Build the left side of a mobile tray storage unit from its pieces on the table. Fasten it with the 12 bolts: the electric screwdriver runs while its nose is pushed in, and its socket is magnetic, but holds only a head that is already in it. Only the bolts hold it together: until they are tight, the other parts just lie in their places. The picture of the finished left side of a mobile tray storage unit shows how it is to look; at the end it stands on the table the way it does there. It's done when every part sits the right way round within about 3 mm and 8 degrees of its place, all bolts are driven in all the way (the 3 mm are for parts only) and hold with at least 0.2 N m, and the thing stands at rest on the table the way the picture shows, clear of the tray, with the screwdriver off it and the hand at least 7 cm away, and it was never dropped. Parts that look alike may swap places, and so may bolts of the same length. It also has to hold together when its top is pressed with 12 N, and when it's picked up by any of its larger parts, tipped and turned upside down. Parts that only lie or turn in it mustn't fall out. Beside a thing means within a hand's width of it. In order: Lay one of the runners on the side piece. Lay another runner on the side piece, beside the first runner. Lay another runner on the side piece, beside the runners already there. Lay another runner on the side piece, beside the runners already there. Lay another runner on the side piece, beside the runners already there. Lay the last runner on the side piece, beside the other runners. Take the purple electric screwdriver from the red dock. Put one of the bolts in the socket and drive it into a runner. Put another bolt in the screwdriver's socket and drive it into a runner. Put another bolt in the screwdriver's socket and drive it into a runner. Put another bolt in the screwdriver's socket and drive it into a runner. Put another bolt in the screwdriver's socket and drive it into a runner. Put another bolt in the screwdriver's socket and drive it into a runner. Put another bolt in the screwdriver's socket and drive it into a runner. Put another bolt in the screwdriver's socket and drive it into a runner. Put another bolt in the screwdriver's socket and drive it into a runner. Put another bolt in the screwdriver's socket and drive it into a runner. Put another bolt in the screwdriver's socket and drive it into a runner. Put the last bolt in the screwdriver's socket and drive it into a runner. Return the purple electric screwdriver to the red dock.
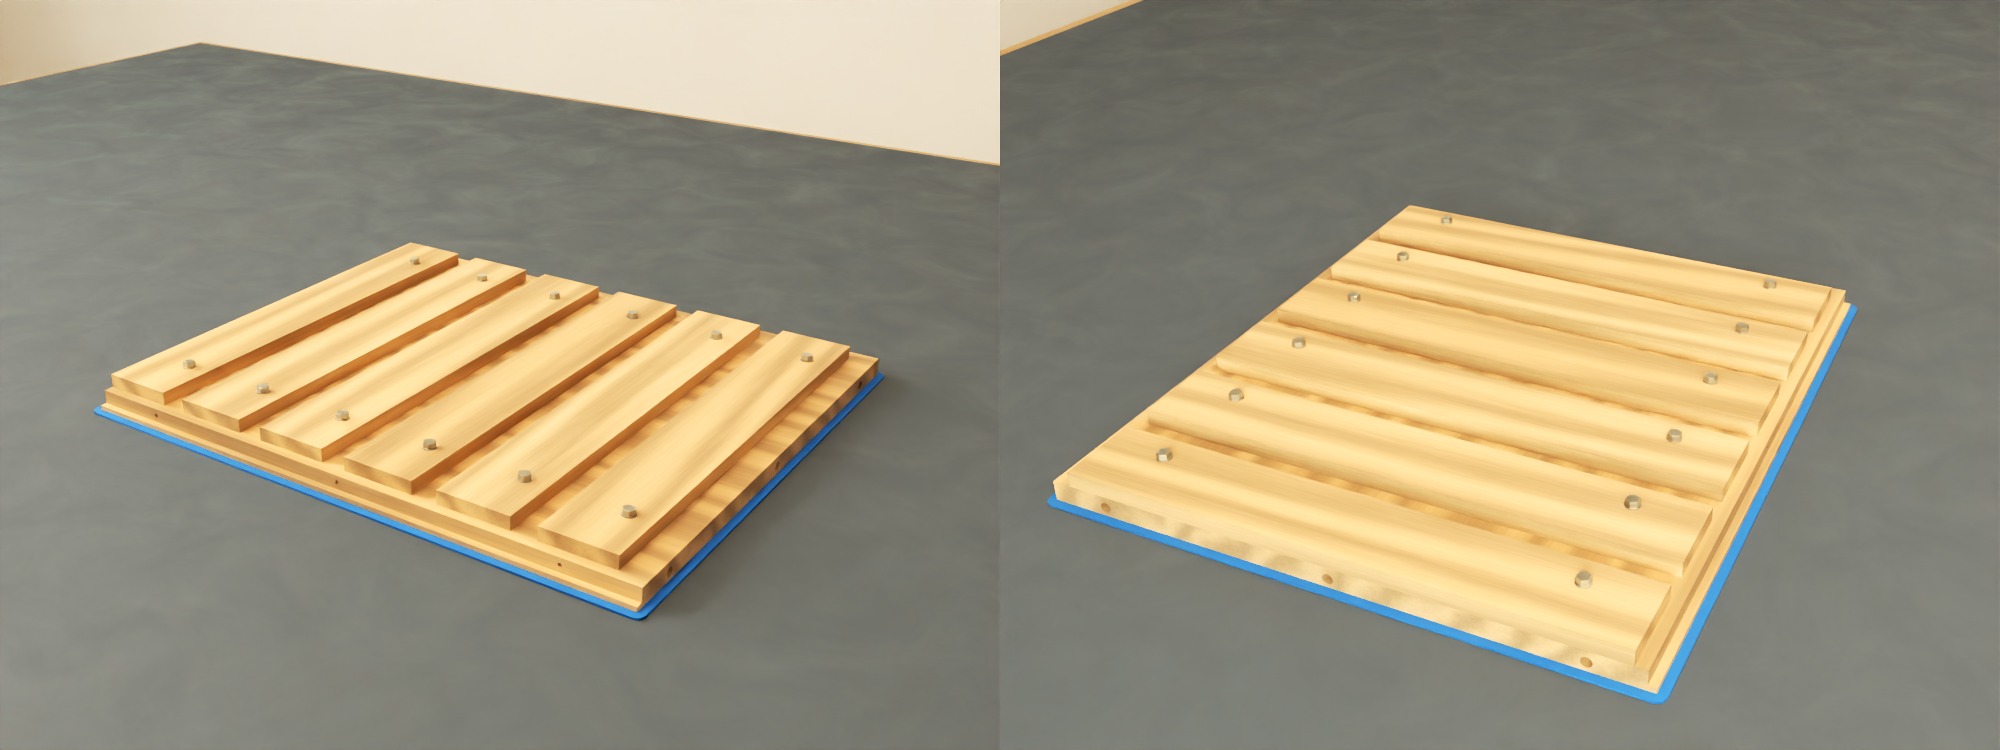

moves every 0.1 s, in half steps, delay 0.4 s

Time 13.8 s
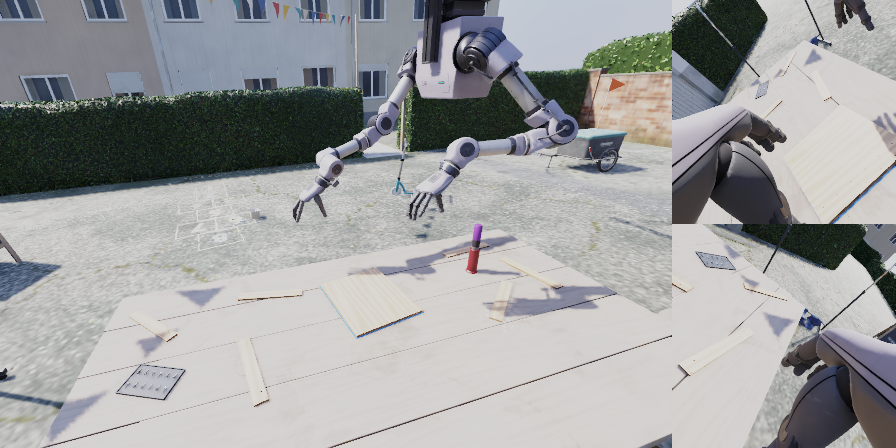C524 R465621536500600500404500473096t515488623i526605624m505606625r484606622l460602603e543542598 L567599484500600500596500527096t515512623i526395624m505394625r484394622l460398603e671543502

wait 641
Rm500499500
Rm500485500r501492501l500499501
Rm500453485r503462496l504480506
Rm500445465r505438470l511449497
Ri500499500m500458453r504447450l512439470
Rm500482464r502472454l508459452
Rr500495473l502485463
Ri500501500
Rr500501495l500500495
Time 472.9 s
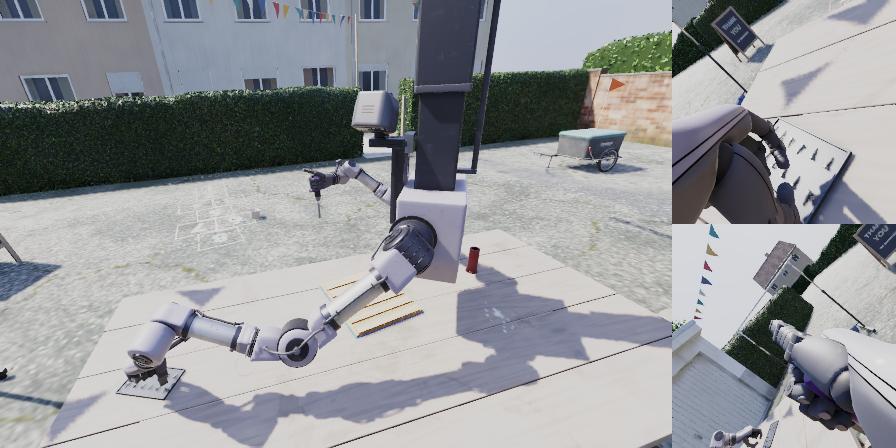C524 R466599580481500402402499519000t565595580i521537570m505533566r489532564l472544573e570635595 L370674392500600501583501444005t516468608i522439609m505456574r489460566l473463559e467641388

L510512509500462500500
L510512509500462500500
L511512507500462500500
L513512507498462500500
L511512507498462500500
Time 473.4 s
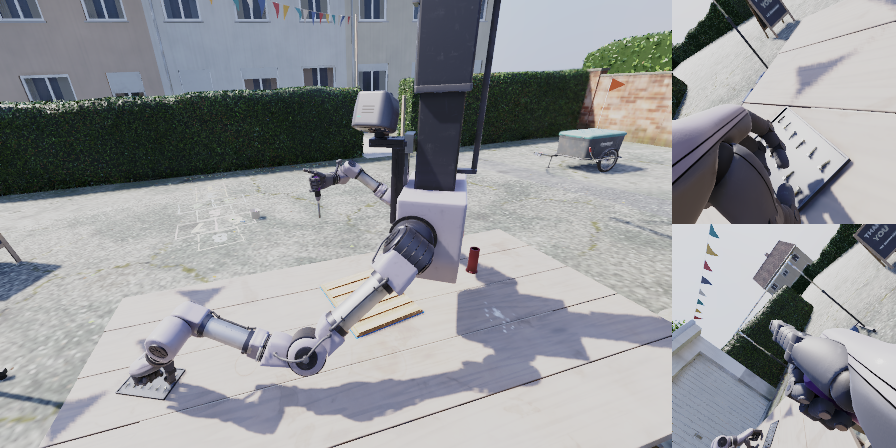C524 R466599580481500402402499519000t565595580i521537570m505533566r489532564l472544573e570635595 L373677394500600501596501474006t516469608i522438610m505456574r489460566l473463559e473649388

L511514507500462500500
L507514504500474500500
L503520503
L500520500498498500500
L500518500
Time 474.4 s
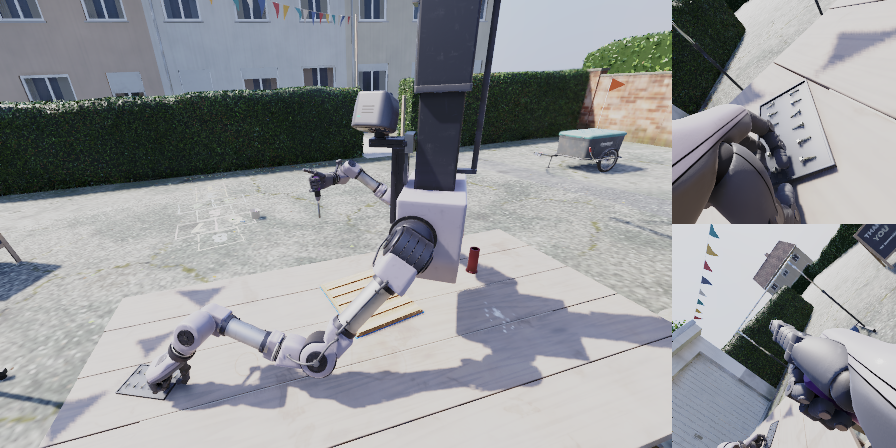C524 R466599580481500402402499519000t565595580i521537570m505533566r489532564l472544573e570635595 L376684395500600500600500509006t516469608i522438610m505456574r489460566l473463559e479658394

hold
hold
hold
hold
hold
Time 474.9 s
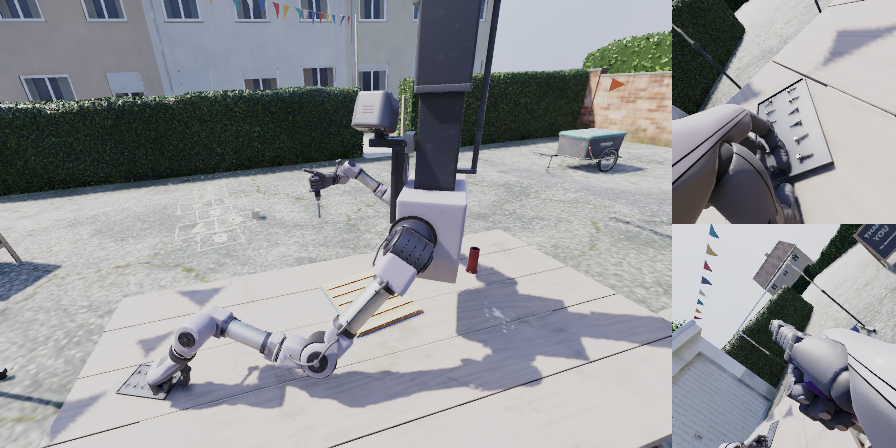C524 R466599580481500402402499519000t565595580i521537570m505533566r489532564l472544573e570635595 L376685395500600500600500509006t516469608i522439609m505456574r489460566l473463559e479658394

L500504502
L500506502
L500508500
L500508500
L502508500
Li500498502
hold
Lt500498500i500499502
Lt500499500i500499501
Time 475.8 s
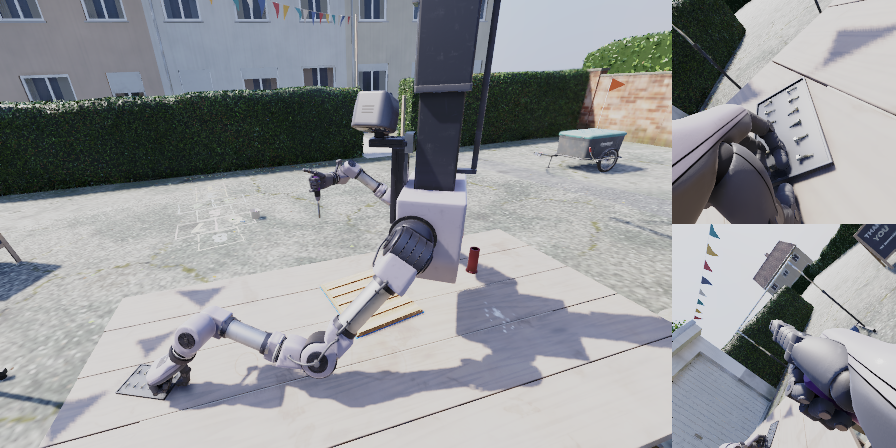C524 R466599580481500402402499519000t565595580i521537570m505533566r489532564l472544573e570635595 L376685395499600500600501509005t516469608i522440608m505456574r489460566l473463559e479658394

Lt501495499i500503500m500500498r500500499l500500499
Lt501491496i499507497m500500497r500500497l500500497
L504508501t501488495i499510496m500500497
Lt501490496i499508496m500500497r500500497
Lt500496500i500502501m500500497r500500497l500500498
L500506500t500498500i500501501m500500497l500500498
Lt501497499i500502500m500500497r500500497l500500498
Lt501495498i500503499m500500497r500500497l500499498
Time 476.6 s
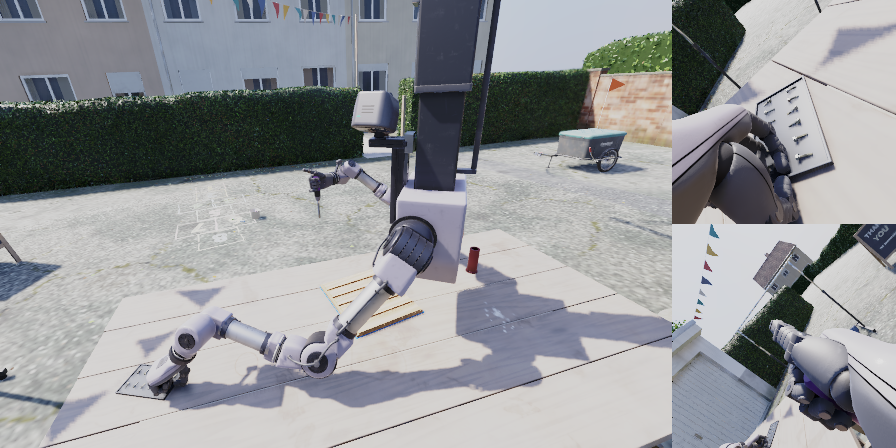C524 R466599580481500402402499519000t565595580i521537570m505533566r489532564l472544573e570635595 L376686395499600500600501509000t516461606i522446606m505456571r489460563l473463557e479658394

Lt501493497i500504499m500500497l500499498
L502506500t501492496i499505498m500500497r500499498l500499498
Lm500500497r500499498l500499498
Lt502490495i500507497m500499498
Lr500499499l500499499
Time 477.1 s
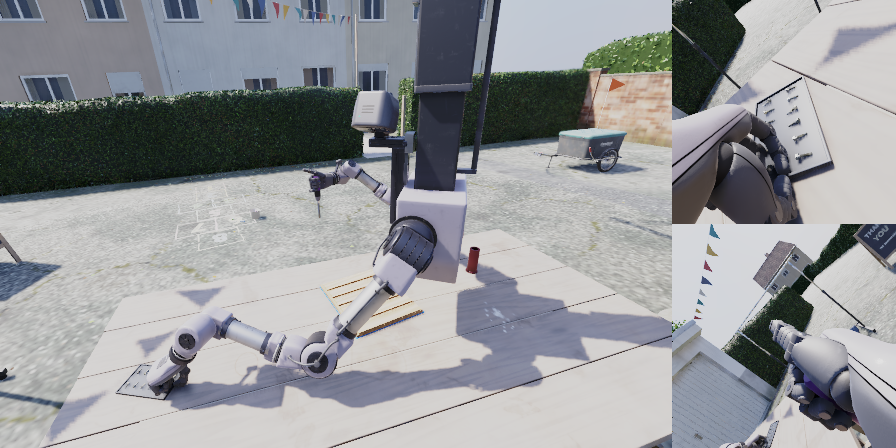C524 R466599580481500402402499519000t565595580i521537570m505533566r489532564l472544573e570635595 L376686395499600500600501509000t516461606i521447606m505456566r489460559l473462553e479658394

Lm500499499l500499499
Lt502489495r500499499
Lr500499499
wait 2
L501508502500498498500
L502508507500496498500
L505508512500494498500
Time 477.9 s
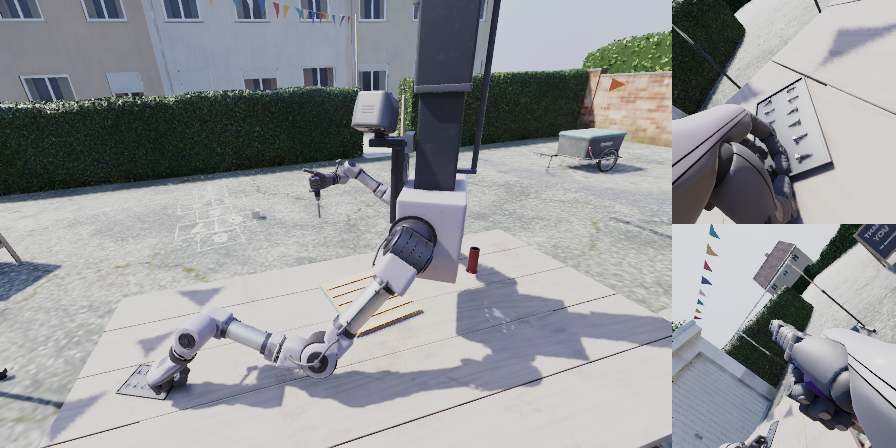C524 R466599580481500402402499519000t565595580i521537570m505533566r489532564l472544573e570635595 L376686395499600500600501509000t516461607i521447607m505455563r488457556l472460551e479658394

L506508516500494500500
L507508520500494500500
L508508527500492498500i499508496
L509508529502492499500t504490495i499510495
L511510531502492499500
L511510530500492498500
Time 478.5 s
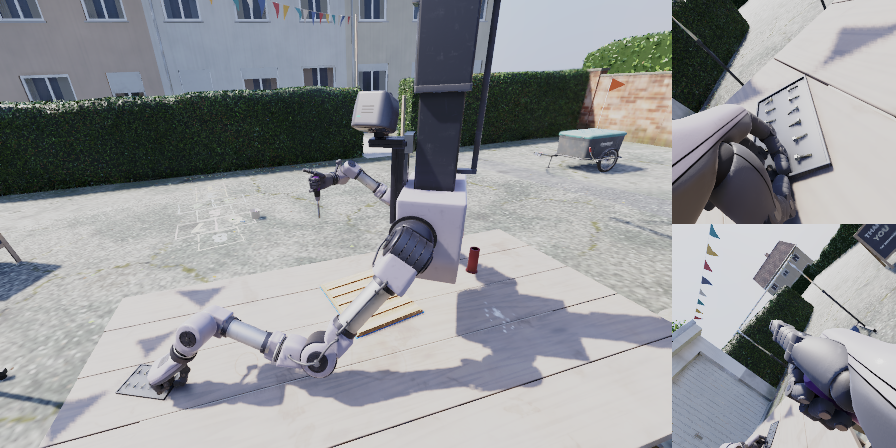C524 R466599579481500402402499519000t565595580i521537570m505533566r489532564l472544573e570635595 L376685396499600499599501514000t514459607i522446607m505455563r488457556l472460551e480659396

L511510531500490498500
L512510534500490498500
L512510534500490498500i499511493
L512510534500490498500
L512512534500490498500t505492496
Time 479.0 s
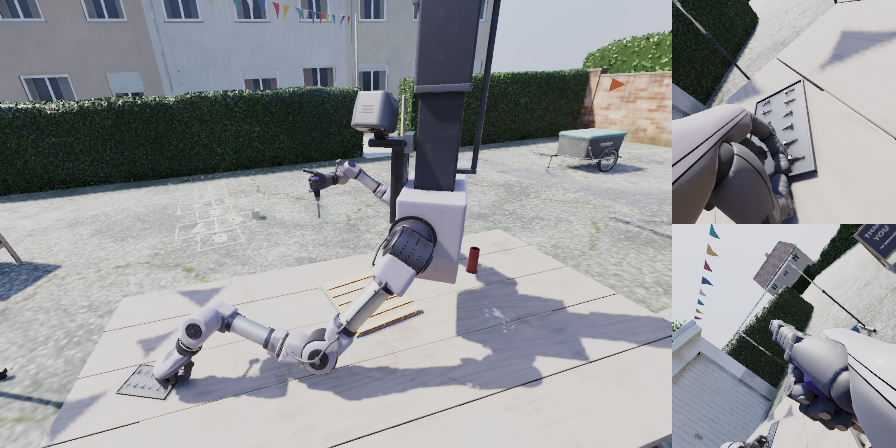C524 R466599580481500402402499519000t565595580i521537570m505533566r489532564l472544573e570635595 L377685401499600500598501522000t514458607i522446608m505455563r488457556l472460551e480661401

L514512534500490498500
L514510534500488498500
L514512534502488499500
L514512536502488499500i499512492
L514512536500490498500
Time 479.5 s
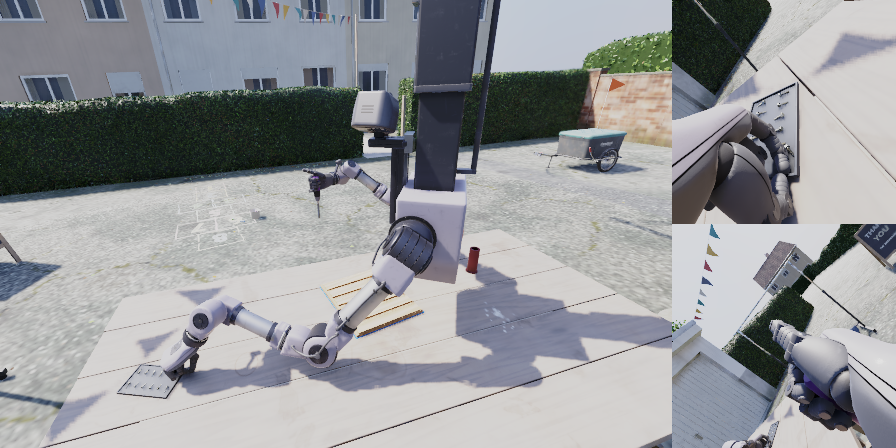C524 R466599580481500402402499519000t565595580i521537570m505533566r489532564l472544573e570635595 L378685406499600499595501530000t514458607i522445609m505455563r488457556l472460551e480662407

L514510536500490498500
L512510536500490498500
L512510536500490498500
L512510536502490499500
L512510536502490499500
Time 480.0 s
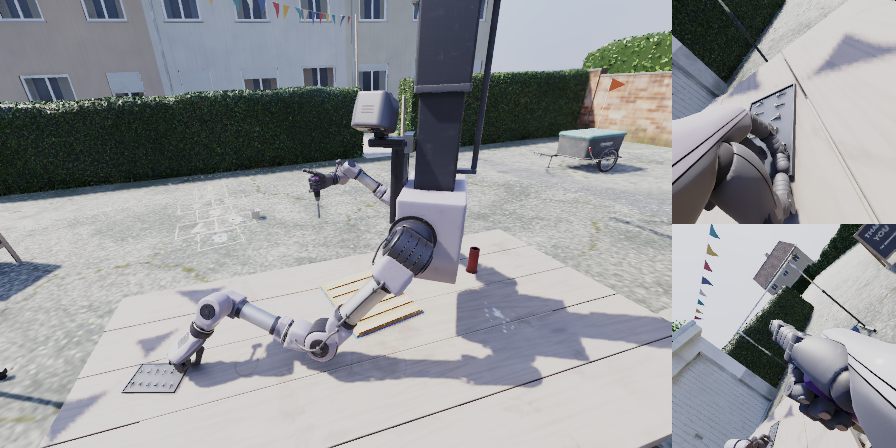C524 R466599579481500402402499519000t565595580i521537570m505533566r489532564l472544573e570635595 L380685412499600500592501540000t516458607i522445608m505455563r488457556l472460551e481663414

L510510535500492498500
L510510533500492498500i499513492
L511510531500492498500
L511510530500492498500
L511510531500492498500t503493496
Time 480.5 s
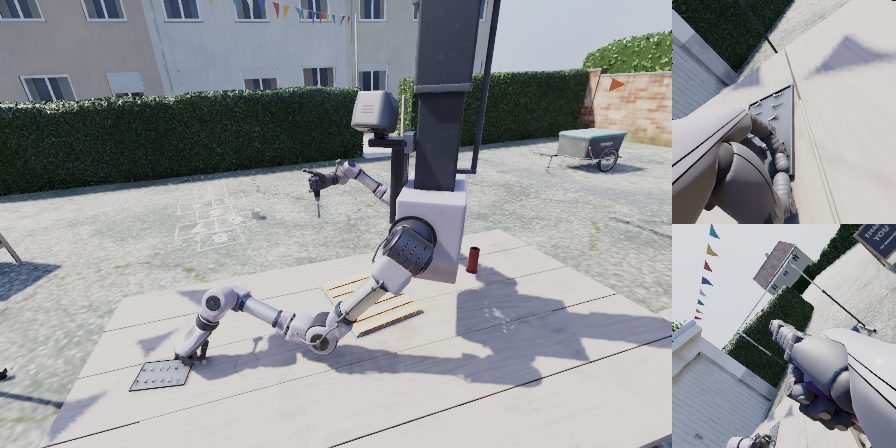C524 R466599579481500402402499519000t565595580i521537570m505533566r489532564l472544573e570635595 L382685418499600500587501549000t516458607i522445608m505455563r488457556l472460551e481662420

L509512531500494498500
L509512529500494498500
L508512525
L509512523502498499500
L509512521502498499500
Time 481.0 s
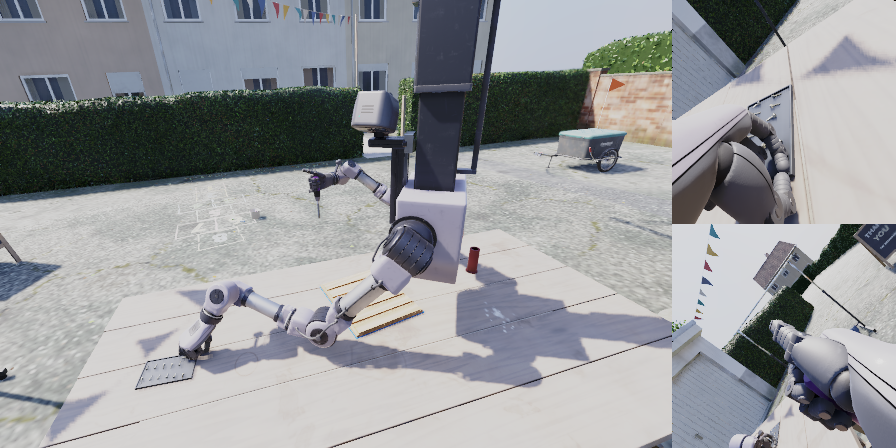C524 R466599579481500402402499519000t565595580i521537570m505533566r489532564l472544573e570635595 L382685422499600500583501555000t516458607i522445608m505455563r488457556l472460551e481662425

L507512520
L508512518500500498500
hold
hold
hold
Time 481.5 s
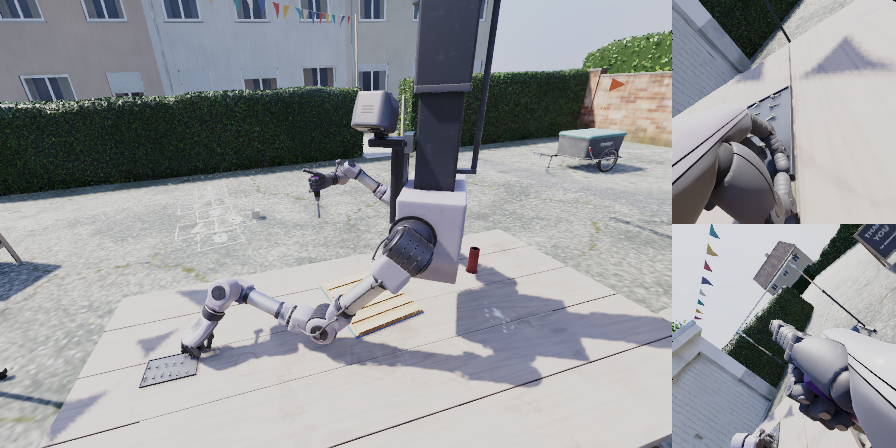C524 R466599579481500402402499519000t565595580i521537570m505533566r489532564l472544573e570635595 L383685424499600500581501558000t516458607i522445608m505455563r488457556l472460551e481661427

hold
hold
hold
Lt502493497
Li499513492
hold
hold
hold
hold
hold
hold
hold
hold
hold
hold
hold
hold
Li499513491
hold
hold
hold
hold
hold
hold
hold
hold
hold
hold
hold
hold
hold
hold
hold
hold
Lt502494498
hold
hold
hold
hold
hold
hold
hold
Li499514491
hold
hold
hold
hold
hold
hold
hold
hold
hold
hold
hold
hold
hold
hold
hold
Li499514490
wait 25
L507510512
L507508512t501495498i499511492
Lt501498499i500505497
L506506510t500501500i500499500
hold
Lt500502500i500499500
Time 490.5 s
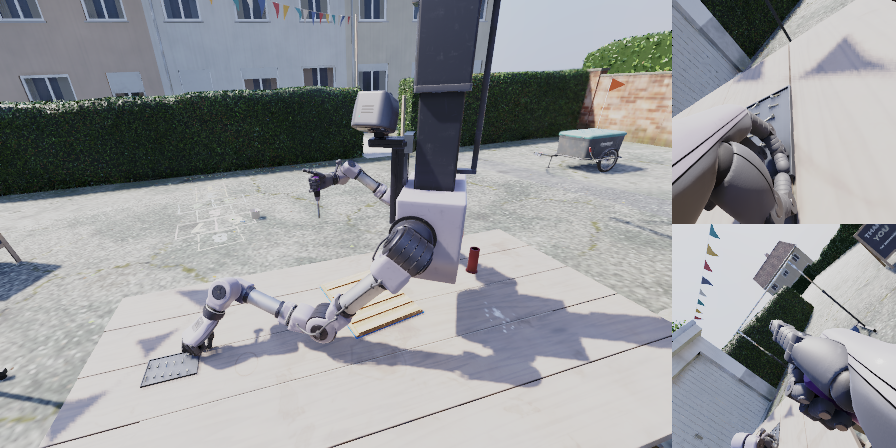C524 R466599580481500402402499519000t565595580i521537570m505533566r489532564l472544573e570635595 L383685425499600500581501558000t516459608i522445608m505455563r488457556l472460551e481661427

Lt500502500
Lt500502500i500499500
L502504507
L502500507i500500501
L501492506
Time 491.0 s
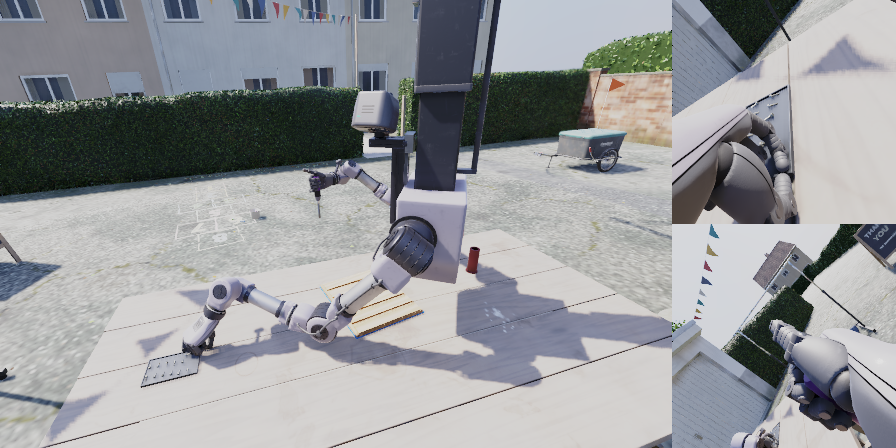C524 R466599580481500402402499519000t565595580i521537570m505533566r489532564l472544573e570635596 L383685425499600500581501558000t516460607i522443607m505455563r488457556l472460551e481661427

L501482506i500501501
L502466507
L506454508t500501500m500500501r500500501l500500501
L509458506t500503500m500501505r500501505l500501504
L509468506t499503501i500500501m500502507l501502505
L507482506t499503501m500502508r500501505l501502506
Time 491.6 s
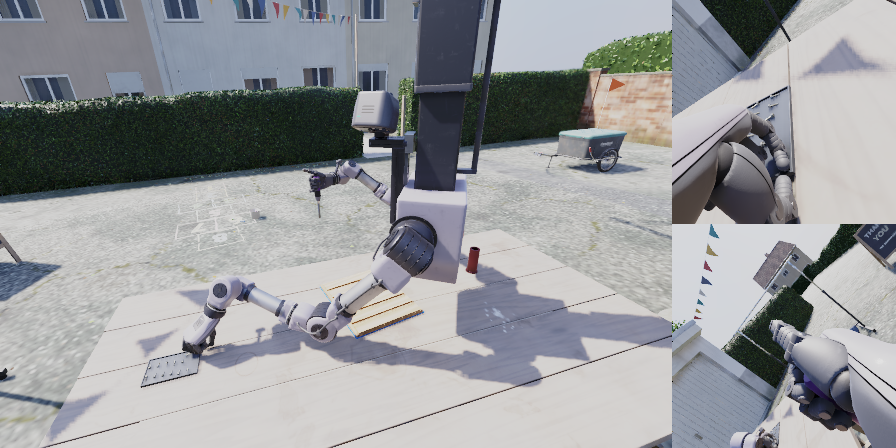C524 R466599580481500402402499519000t565595580i521537570m505533566r489532564l472544573e570635596 L384682426499600500581500558000t516461607i522442609m505455563r488457556l472460551e480661428

Lm500500506r500501505
Lm500500504r500501505l500500503
Lr500501504l500500502
Lm500500502
hold
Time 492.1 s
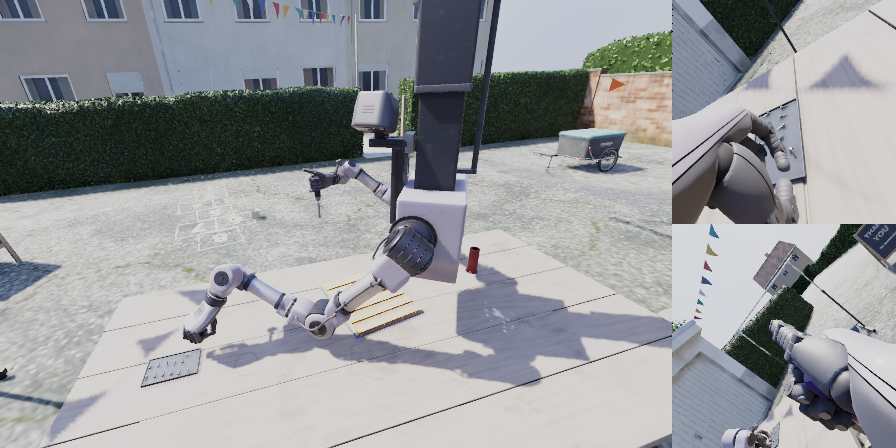C524 R466599580481500402402499519000t565595580i521537570m505533566r489532564l472544573e570635595 L386675427499600500581500558000t516464608i522442609m505457571r488459561l473462557e480660429

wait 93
L499500498i500499500
L499500485500498500500
L499498469500494500500
L501498445500488500500
L500498424500484500500
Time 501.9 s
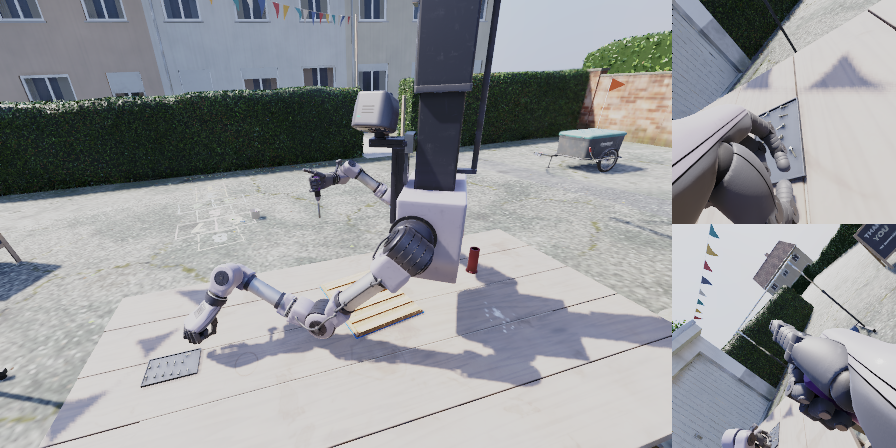C524 R466599580481500402402499519000t565595580i521537570m505533566r489532564l472544573e570635595 L386675427500600500581500558001t515465608i522442610m505457574r489460566l473462559e480660429

L501500403500480500500
L499500393500480500500
L499500386500478500500
L499498385498478500500
L501498385498476500500
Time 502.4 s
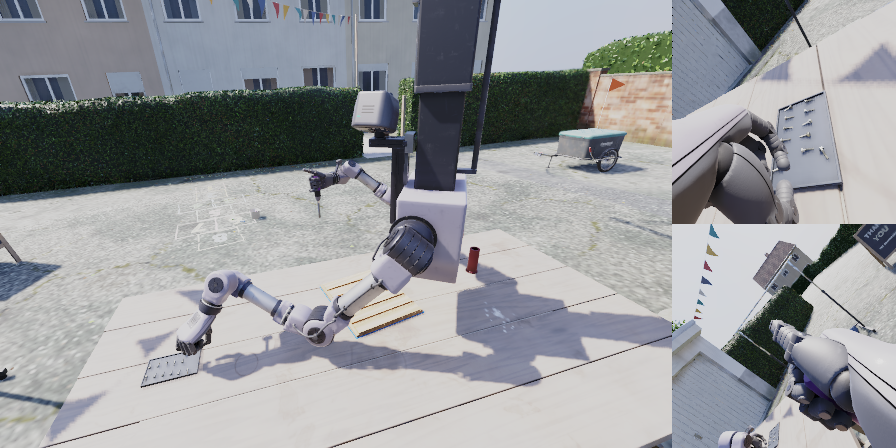C524 R466599580481500402402499519000t565595580i521537570m505533566r489532564l472544573e570635596 L386675412499600500574500567001t515465608i522441610m505457574r489460566l473462559e478660418

L502496391500478500500
L501496402500480500500
L502496414500484500500
L501496438500488500500
L499498461500492500500
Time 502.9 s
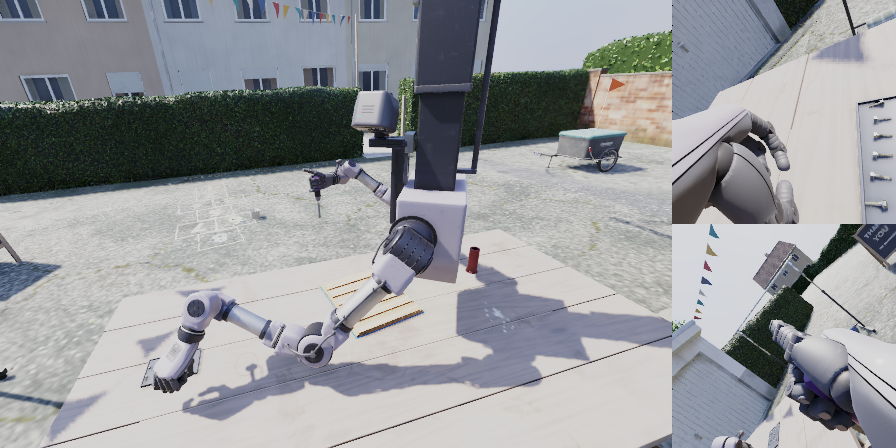C524 R466599580481500402402499519000t565595580i521537570m505533566r489532564l472544573e570635596 L385674382500600500560500580001t515465608i522441610m505457574r489460566l473462559e476657398

Rr500502495 L498500483
L499500496
hold
hold
Ri500502494
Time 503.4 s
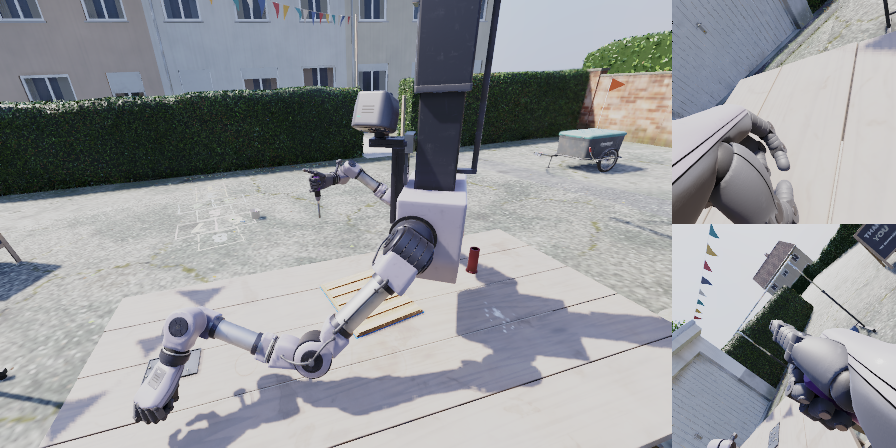C524 R466599580481500402402499519000t565595580i521537570m505533566r489532564l472544573e570635596 L385674368500600501551500586001t515465608i522441610m505457575r489460566l473462559e476653390

B501498499
B505490495
B513477489
B521464482
L498502516500500500500 B526456478
B526455477
B522461481
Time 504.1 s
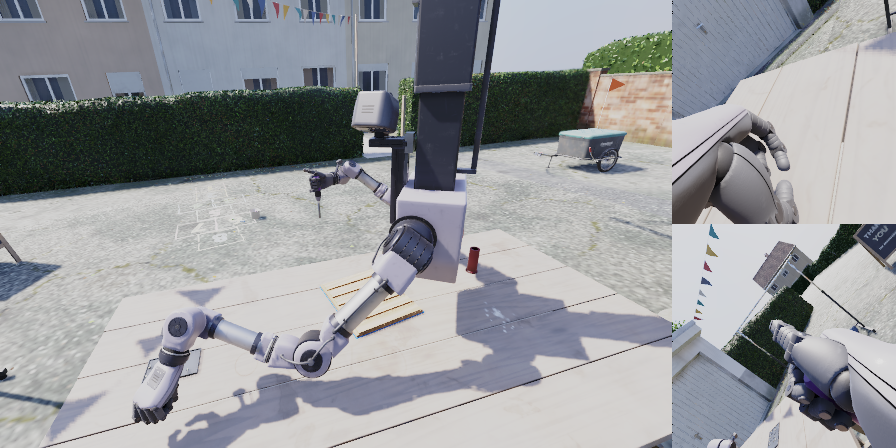C524 R467600582480499402402499520000t565595580i521537570m505533566r489532564l472544573e571635600 L384673371500600500552500585001t515465608i522441610m505457575r489460566l473462559e474653396

L502500492 B515474487
Rm500504493 L502498492 B499501501
hold
hold
hold
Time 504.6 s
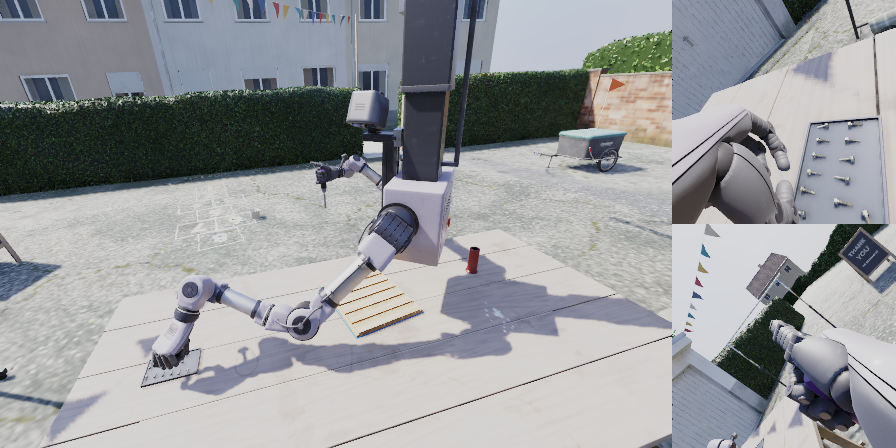C524 R473599617473500404404499527000t565596580i521537570m505533566r489532564l472544573e577635622 L374674412500600500559500581001t515465608i522441610m505457575r489460566l473462559e466653426

R499490520
L498504516
hold
Rl500499498
hold
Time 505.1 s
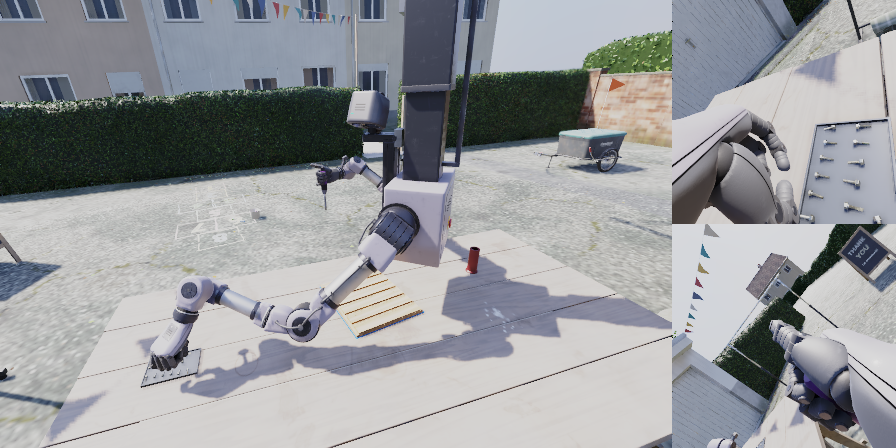C524 R472599612474500404404499526000t565596580i521537570m505533565r489532564l472544573e576635619 L375674407500600500558500582001t515465608i522441610m505457575r489460566l473462559e467653421

hold
hold
hold
hold
hold
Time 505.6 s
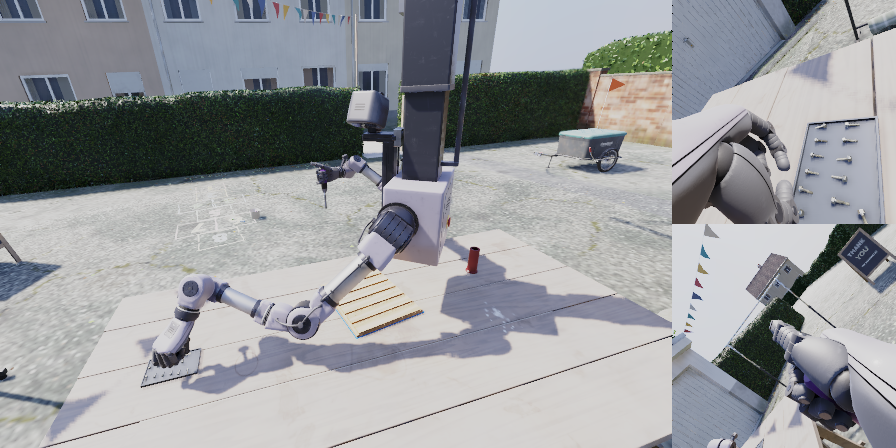C524 R472599612474500404404499526000t565596580i521537570m505533565r489532564l472544573e576635619 L375673407500600500558500582001t515465608i522441610m505457575r489460566l473462559e467653422

hold
hold
hold
hold
B499502501
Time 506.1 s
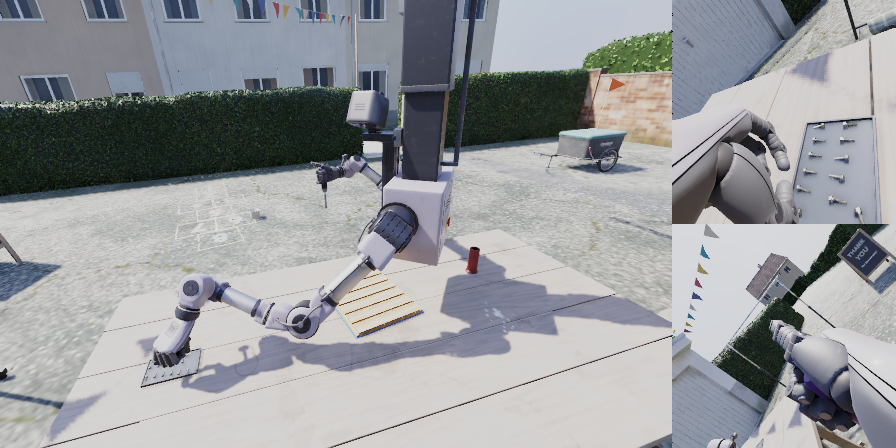C524 R472599612474500404404499526000t565596580i521537570m505533565r489532564l472544573e576635619 L375673406500600500558500582001t515465608i522441610m505457575r489460566l473462559e467653422

B494510505
B489518509
R500502492 L500498490500500500500 B486523512
B485524512
L498500500502500500500 B485524512
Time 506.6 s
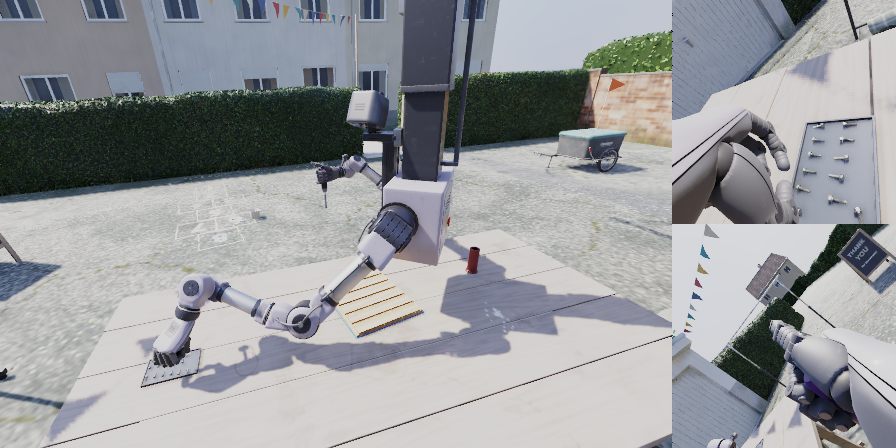C524 R472599611474500403403499526000t565596580i521537570m505533565r489532564l472544573e576635618 L375674406500600500558500582001t515465608i522441610m505457575r489460566l473462559e467653420

L499502504 B502497498
hold
hold
hold
hold
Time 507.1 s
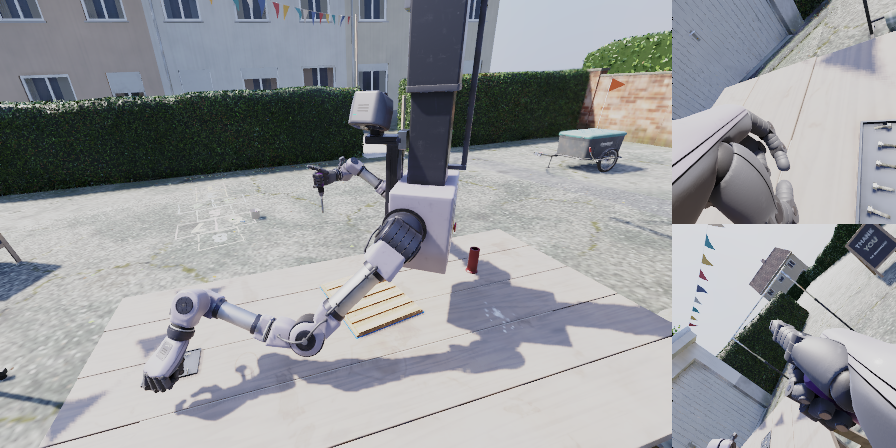C524 R469599593478500402402499522000t565596580i521537570m505533565r489532564l472544573e573635607 L381673383500600500554500584001t515465608i522441610m505457575r489460566l473462559e471653405

Rm500504493
hold
hold
hold
Rr500502495
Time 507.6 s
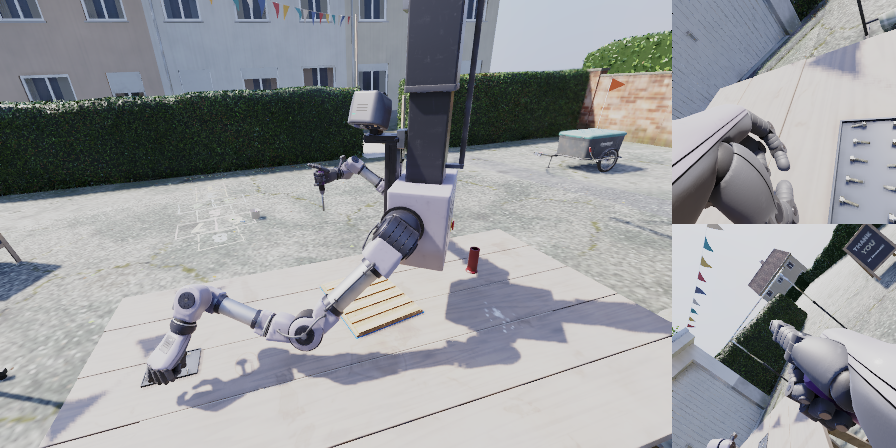C524 R470600598477499403403499523000t565596580i521537570m505533565r489532564l472544573e573635611 L379673389500600500555500583001t515465608i522441610m505457575r489460566l473462559e470653409

hold
R500498502
hold
hold
hold
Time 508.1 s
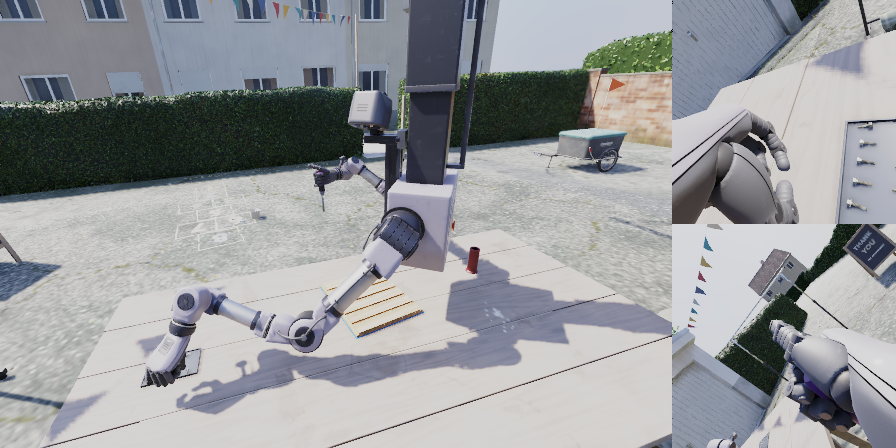C524 R470599599476500403403499524000t565596580i521537570m505533565r489532564l472544573e573635611 L379673391500600500555500583001t515465608i522441610m505457575r489460566l473462559e470653409

hold
hold
hold
hold
hold
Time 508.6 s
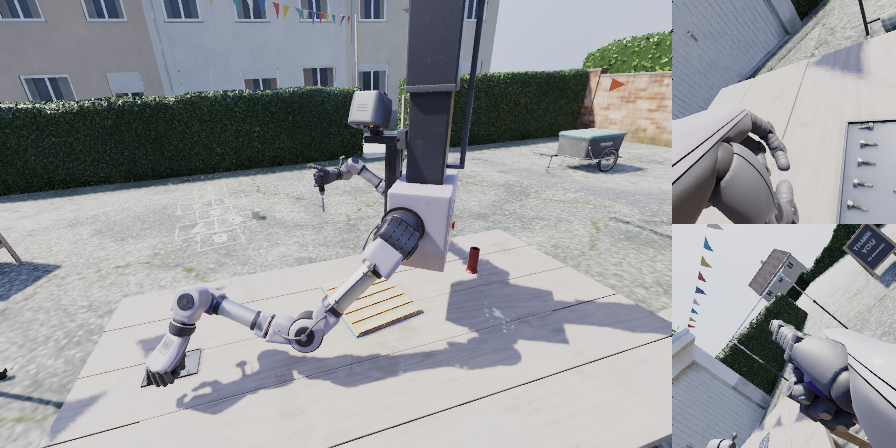C524 R470599600476500403403499524000t565596580i521537570m505533565r489532564l472544573e574635611 L379673391500600501555500583001t515465608i522441610m505457575r489460566l473462559e470653409

hold
hold
hold
hold
hold
hold
hold
hold
hold
hold
hold
hold
hold
hold
hold
hold
hold
Rm500504494
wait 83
L498500508
L495500519
L491502539500502500500
R501498502 L486500556498504500500
L484500564498504500500
L484500566500504500500
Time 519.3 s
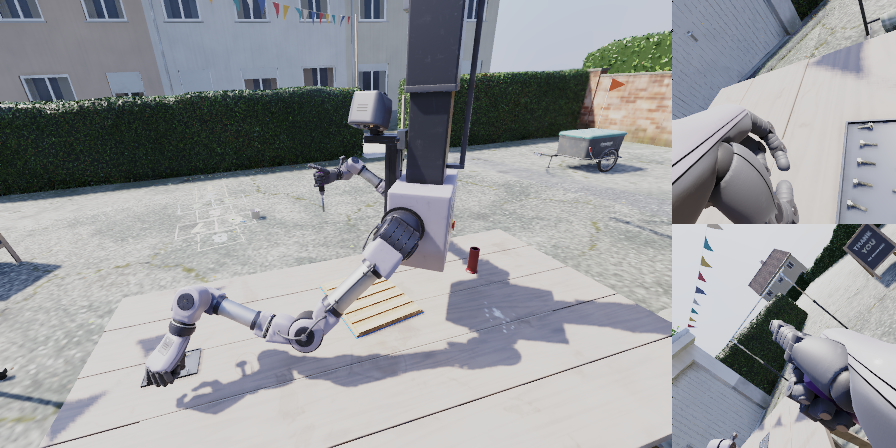C524 R470599600476500403403499524000t565596580i521537570m505533565r489532564l472544573e574635611 L378674393500600501555500583001t515465608i522441610m505457575r489460566l473462559e470653411

R500500502 L485500554
L489498538500502500500
L495498521
hold
hold
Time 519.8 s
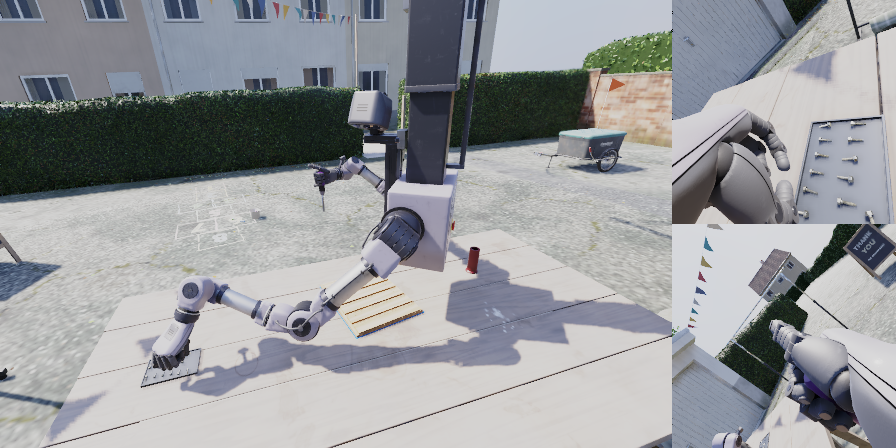C524 R470599600476500403403499524000t565596580i521537570m505533565r489532564l472544573e574635611 L375674407500600500558500581001t515465608i522441610m505457575r489460566l473462559e466653424

hold
hold
hold
hold
hold
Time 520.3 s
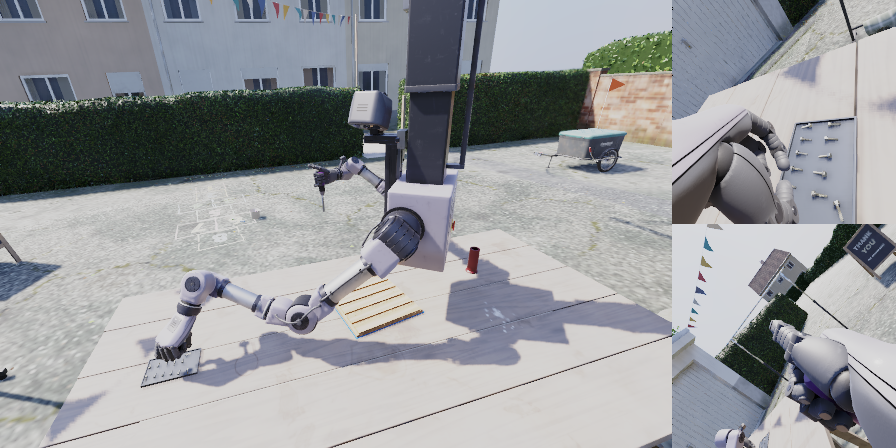C524 R470599600476500403403499524000t565596580i521537570m505533565r489532564l472544573e574635611 L374673411500600500558500581001t515465608i522441610m505457575r489460566l473462559e466652426

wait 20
L491510502500502500500
L481522503500504500500
L474530506500506500500
L472530505500506502500
L481528503500504502500
L491526502
L498522501500502500500
L500518500
